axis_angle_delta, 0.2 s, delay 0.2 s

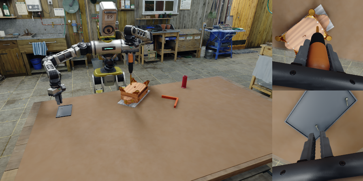R 469 -419 817, 1 0 -100, 80 -60 1, 11. L 523 88 1077, 0 0 -100, 0 -100 0, 33. Base. Camera 1610 -195 1407, -86 25 -44, 29 96 0

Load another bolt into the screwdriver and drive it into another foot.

right position: 0.0 -0.3 0.0; rotation: 0.04 0.00 1.00 8.2
left position: -6.1 -6.9 0.0; rotation: -0.96 0.13 -0.23 0.1; gripper: 0.0
base: 0.0 0.0 0.0
